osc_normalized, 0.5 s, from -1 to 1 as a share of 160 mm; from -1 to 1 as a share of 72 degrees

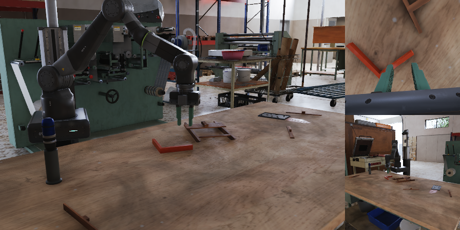R 479 474 108, 0 0 -100, 55 84 -1, 34. Base. Camera 1611 68 420, -93 29 -23, 30 95 -1

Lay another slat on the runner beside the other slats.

[0.576, -0.430, -0.001, -0.001, 0.002, -0.129, 0.38, 0.000, 0.000, 0.000]
